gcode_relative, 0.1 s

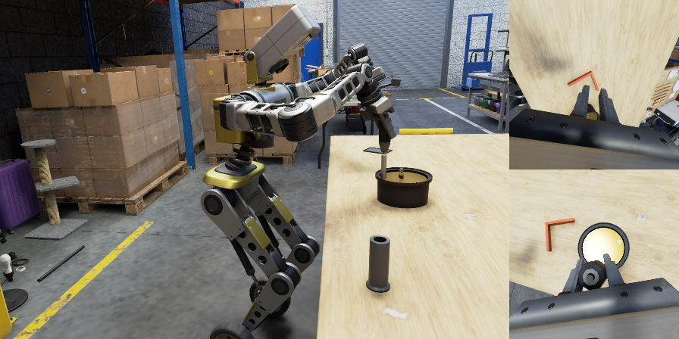R 488 -40 219, 38 31 -87, 64 -77 0, 34. L 407 299 274, 43 0 -90, 90 0 43, 19. Base. Camera 649 -1258 467, -44 85 -28, 89 45 -6

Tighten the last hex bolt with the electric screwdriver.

T1 G91 G1 X0.0 Y0.0 Z0.0 A0.0 B0.0 C0.0 S23.7
